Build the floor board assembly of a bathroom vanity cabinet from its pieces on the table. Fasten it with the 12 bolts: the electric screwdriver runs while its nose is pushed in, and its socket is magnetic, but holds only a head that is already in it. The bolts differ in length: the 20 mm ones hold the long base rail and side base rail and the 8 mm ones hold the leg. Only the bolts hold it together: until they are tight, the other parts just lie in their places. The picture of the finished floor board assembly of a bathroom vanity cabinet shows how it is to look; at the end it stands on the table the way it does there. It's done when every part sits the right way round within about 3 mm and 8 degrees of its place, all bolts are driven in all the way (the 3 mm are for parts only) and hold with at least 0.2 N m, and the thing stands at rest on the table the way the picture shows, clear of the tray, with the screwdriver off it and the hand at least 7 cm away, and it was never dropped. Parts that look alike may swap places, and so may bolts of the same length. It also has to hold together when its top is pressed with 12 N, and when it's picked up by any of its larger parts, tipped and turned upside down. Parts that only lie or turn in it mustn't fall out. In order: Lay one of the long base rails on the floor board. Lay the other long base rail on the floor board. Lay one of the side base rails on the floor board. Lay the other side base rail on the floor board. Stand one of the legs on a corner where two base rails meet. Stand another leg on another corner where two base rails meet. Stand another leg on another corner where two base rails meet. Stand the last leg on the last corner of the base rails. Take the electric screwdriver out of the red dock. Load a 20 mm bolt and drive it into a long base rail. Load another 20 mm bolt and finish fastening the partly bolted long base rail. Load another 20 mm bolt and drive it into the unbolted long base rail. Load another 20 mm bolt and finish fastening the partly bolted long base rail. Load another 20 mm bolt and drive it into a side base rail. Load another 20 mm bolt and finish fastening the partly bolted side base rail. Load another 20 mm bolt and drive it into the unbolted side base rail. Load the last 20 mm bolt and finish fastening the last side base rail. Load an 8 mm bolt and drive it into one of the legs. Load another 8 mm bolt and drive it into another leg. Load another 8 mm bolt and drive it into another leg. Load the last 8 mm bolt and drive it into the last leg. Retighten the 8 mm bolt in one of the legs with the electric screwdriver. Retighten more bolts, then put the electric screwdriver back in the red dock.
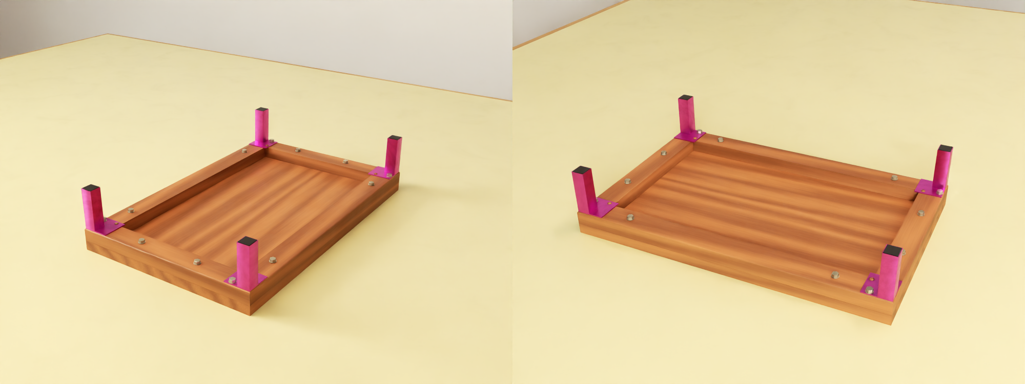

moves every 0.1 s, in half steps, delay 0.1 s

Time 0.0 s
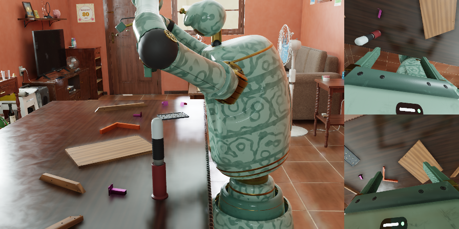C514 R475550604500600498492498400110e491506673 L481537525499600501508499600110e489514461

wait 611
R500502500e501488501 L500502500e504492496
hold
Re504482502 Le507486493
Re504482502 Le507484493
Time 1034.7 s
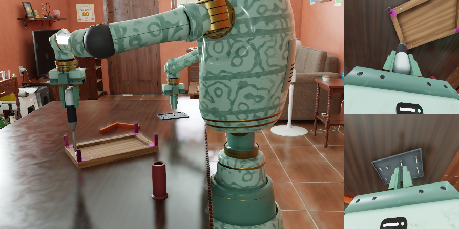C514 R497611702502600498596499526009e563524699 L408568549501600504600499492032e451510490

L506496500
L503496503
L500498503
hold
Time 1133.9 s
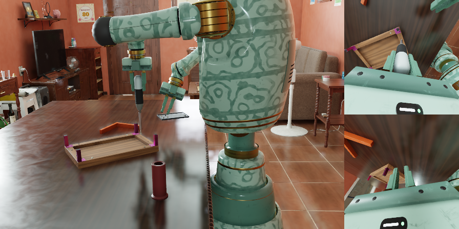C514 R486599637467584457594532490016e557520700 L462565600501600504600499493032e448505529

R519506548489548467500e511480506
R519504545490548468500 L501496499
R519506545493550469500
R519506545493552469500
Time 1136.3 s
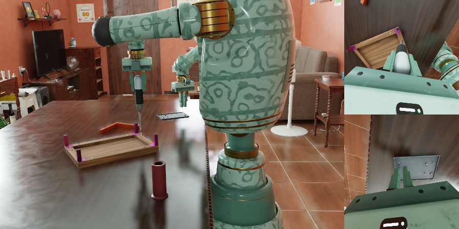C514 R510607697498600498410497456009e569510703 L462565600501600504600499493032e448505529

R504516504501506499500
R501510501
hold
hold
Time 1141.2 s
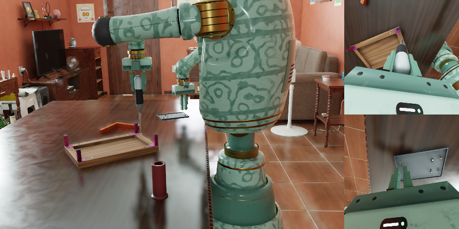C514 R511611699499600500407499463009e568511703 L462565600501600504600499493032e448505529

hold
hold
hold
hold
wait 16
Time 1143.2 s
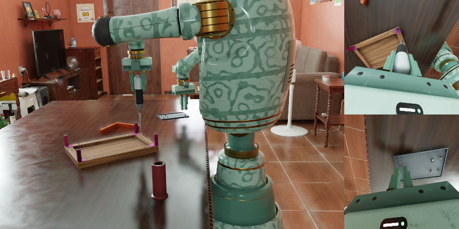C514 R511611699499600500407499463009e568511703 L462565600501600504600499493032e448505529

hold
hold
hold
hold
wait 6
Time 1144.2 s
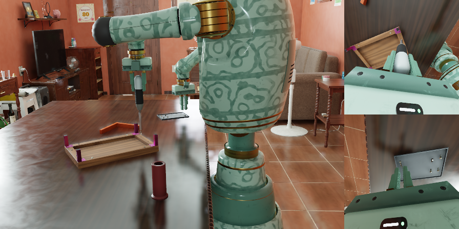C514 R511611699499600500407499463009e568511703 L462565600501600504600499493032e448505529

hold
hold
hold
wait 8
L500500497
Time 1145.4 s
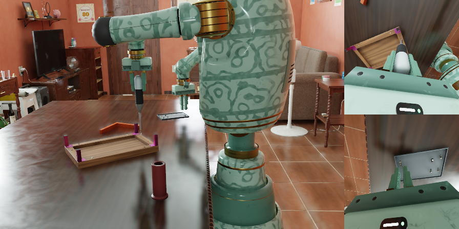C514 R511611699499600500407499463009e568511703 L462565600501600504600499493032e448505529

L500504494
L502506493
L502508493
L500506497
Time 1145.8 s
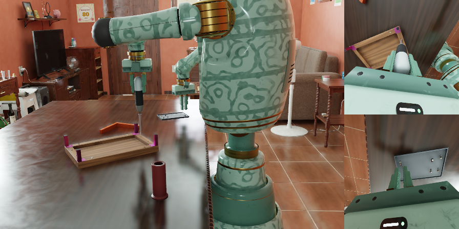C514 R511611699499600500407499463009e568511703 L462566599502600504600499493032e448506528

L500504500
L503502500
L501502499
hold
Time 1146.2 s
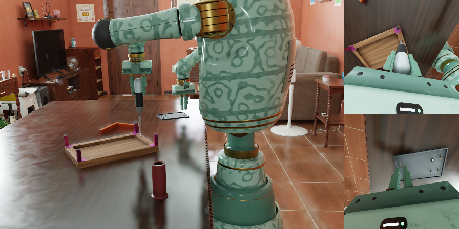C514 R511611699499600500407499463009e568511703 L462568599501600504600499493032e448507528

hold
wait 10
L503500500
L501504501
L500508500
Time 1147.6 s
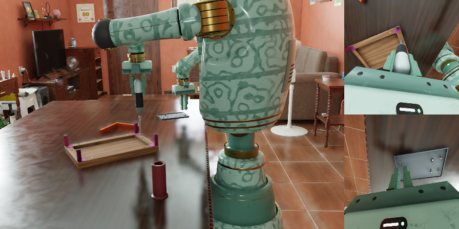C514 R511611699499600500407499463009e568511703 L462568599501600504600499493032e448508528

L500508500
L501508499
L501510499
L500510500
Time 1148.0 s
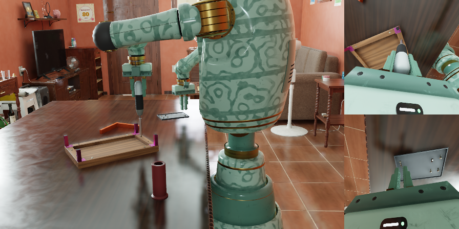C514 R511611699499600500407499463009e568511703 L462571599501600504600499493032e448509528

L500510500
L500508500
hold
hold
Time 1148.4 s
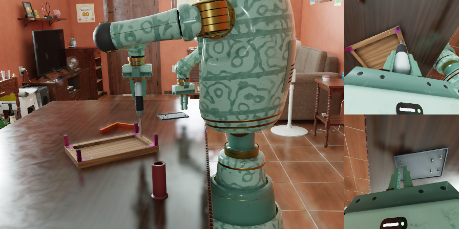C514 R511611699499600500407499463009e567511703 L462571599501600503600499493032e449510528

hold
hold
Le499488501
L501508499
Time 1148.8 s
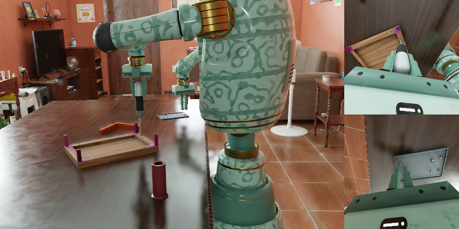C514 R511611699499600500407499463009e567511703 L462572599501600503600499493032e449510528

L501508499
hold
L500508500
hold
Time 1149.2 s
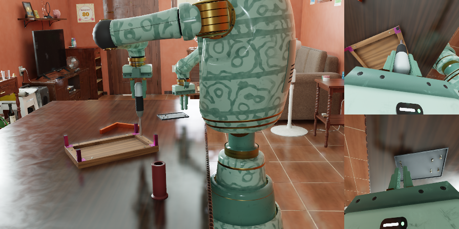C514 R511611699499600500407499463009e567511703 L462572599501600503600499493032e448508529

hold
L501510499
hold
hold
